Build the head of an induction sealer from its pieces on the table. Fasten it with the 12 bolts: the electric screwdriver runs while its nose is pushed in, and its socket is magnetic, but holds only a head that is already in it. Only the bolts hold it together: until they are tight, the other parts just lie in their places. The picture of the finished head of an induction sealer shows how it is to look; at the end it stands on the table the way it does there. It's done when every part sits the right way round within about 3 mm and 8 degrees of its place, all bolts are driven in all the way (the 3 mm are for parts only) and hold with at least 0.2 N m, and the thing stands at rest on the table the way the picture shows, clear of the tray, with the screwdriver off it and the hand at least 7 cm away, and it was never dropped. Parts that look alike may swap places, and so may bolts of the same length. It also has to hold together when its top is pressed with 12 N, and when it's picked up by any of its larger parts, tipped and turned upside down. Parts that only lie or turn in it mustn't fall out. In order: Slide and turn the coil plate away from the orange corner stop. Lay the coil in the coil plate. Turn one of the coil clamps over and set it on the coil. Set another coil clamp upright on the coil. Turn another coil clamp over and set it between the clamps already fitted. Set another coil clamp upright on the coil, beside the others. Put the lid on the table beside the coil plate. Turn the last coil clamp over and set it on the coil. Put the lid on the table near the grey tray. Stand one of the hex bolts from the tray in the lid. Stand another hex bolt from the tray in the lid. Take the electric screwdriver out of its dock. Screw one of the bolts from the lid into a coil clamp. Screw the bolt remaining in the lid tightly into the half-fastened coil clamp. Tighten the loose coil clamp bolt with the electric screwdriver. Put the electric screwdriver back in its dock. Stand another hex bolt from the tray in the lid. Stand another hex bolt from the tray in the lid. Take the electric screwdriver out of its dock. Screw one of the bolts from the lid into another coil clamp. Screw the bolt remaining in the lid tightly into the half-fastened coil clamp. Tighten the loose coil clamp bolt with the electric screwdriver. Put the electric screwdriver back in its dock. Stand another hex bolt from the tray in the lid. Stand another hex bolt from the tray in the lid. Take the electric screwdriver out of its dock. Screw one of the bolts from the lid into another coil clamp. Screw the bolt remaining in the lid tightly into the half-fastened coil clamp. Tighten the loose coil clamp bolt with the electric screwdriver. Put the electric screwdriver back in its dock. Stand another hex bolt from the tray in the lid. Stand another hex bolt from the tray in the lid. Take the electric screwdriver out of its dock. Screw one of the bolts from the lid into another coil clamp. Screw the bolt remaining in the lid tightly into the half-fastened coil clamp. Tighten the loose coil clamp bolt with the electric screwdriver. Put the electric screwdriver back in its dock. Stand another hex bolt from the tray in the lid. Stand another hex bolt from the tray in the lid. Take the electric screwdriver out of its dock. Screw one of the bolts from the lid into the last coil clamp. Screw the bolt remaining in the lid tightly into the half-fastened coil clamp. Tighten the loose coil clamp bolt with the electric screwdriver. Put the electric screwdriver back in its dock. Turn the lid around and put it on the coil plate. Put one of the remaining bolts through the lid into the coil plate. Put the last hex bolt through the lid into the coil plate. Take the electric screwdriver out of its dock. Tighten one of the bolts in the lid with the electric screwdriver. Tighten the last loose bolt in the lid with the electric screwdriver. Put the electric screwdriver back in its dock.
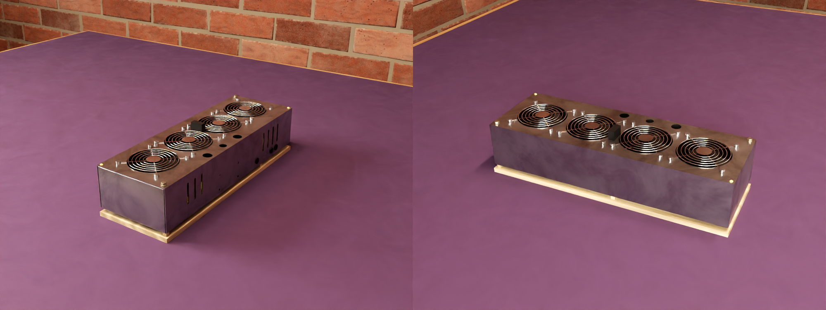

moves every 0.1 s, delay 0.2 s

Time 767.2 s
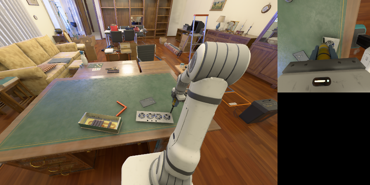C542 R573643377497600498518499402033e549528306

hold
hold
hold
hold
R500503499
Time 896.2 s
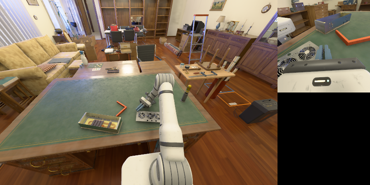C542 R501670377427532439435496576007e538579359

hold
R501500501
R500500501
hold
R499501501
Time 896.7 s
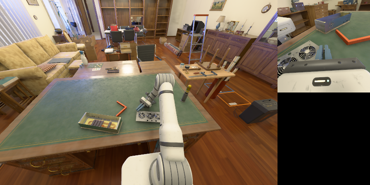C542 R501670377427532439435496576007e538579359

hold
hold
R499501499
hold
hold
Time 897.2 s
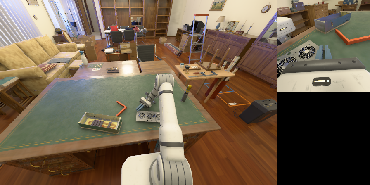C542 R501671378427532439435496576007e538580359

hold
hold
hold
hold
R500500500500500500507
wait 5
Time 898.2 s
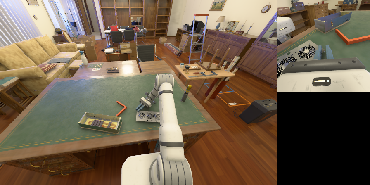C542 R501671377427532439435496576014e538580359

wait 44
R500499500
R502497501
R504494502
R509488505502500499500
R514483507504500499500
R522477509507500498500
R528474511510500497540
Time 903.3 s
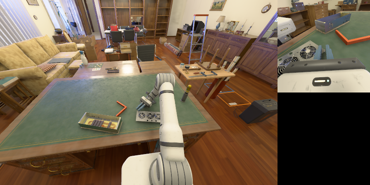C542 R504667379428534440435495576014e540576358

R533472511513500497540
R536472510514500496540
R539474510515499495540
R540476511515499494532
R541477514515499493500
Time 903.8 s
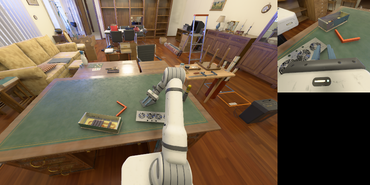C542 R518654384429548448435484574028e547564350

R542478515515498493500
R542478515515498492500
R543478514514498491500
R545479514514497491500
R546482515513497490500
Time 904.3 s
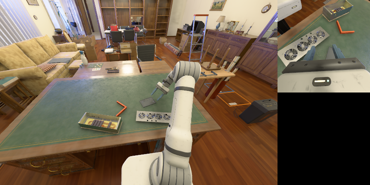C542 R541642391438569463430473566060e554553340

R547483516513497490500
R548484516512496489500
R548484515512496489500
R548485514511496489500
R549486514510496488500
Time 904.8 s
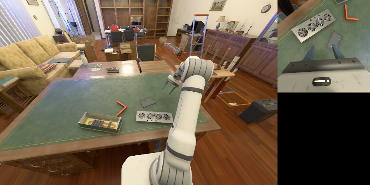C542 R566631400454586480421471555060e560549334

R549487514510496487500
R549489514509496487500
R550491513508496488500
R550496514507495488500
R548500514506495488500
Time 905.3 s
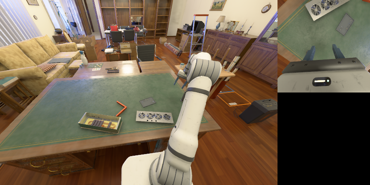C542 R592623408475597495412480544060e565549332

R543502513504496489500
R536504511503496491500
R526505508502497493500
R516503504501498495500
R508501501
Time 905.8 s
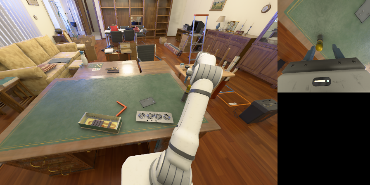C542 R618623415496600503406495534060e573556336

R502501500
hold
hold
hold
hold
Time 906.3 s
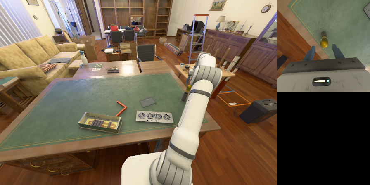C542 R621623416499600504406498533060e573557336

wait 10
R500500500500500500492
R500503500
R500507500
R500514500
R501521500
R500526501
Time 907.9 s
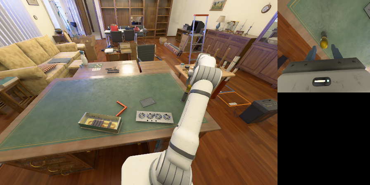C542 R621626416499600504406498533052e573557336

R499528501
R499528500
R500526499
R501521500
R500516500
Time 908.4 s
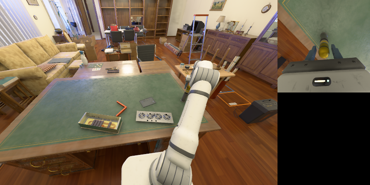C542 R621641416499600504406498533052e575561339

R500510500
R500505500
R500502500
hold
R500500500500500500460
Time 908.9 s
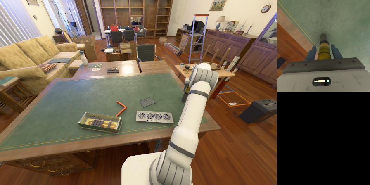C542 R621647416499600504406498533052e575562340

R500499500500500500460
R500499500500500500460
R500499500501500500460
R501500499500500500463
hold
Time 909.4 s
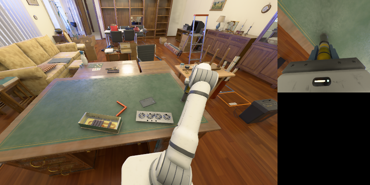C542 R621647417499600504406498533034e575562340

hold
hold
R502500499500500499500
hold
hold
hold
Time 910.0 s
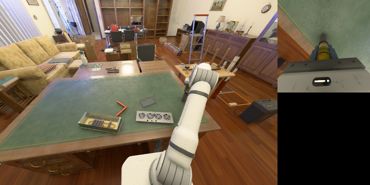C542 R621647417499600504406497533033e575562340

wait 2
R502498499
R502495498
R502489498
R502482499
R501476500
R500472500
R499471499
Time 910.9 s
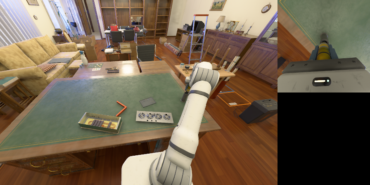C542 R621642416499600504406498533033e575561339

R498472500
R498473500
R499473500
R499474499500499500500
R497476497500496500500
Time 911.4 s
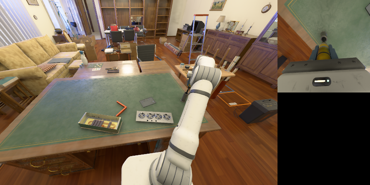C542 R620625416499600504406498533033e573557336

R492480493500490500500
R488484488500485500500
R483489484500479500500
R479494481500473500500
R476498478500470500500
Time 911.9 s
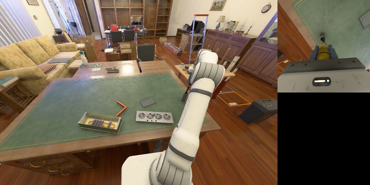C542 R616616412499600504401498511033e569549331

R476501476500469500500
R476504476500469500500
R475506477499469500500
R475507477499468500500
R476508476500468501500
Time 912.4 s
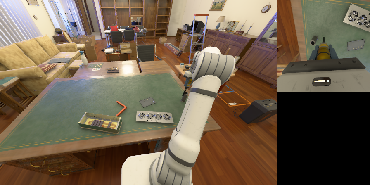C542 R604618403497600504408499460033e562539321

R476509476500469501500
R476509478500469500500
R476510479500468500500
R475511478500468500500
R476513477500469500500
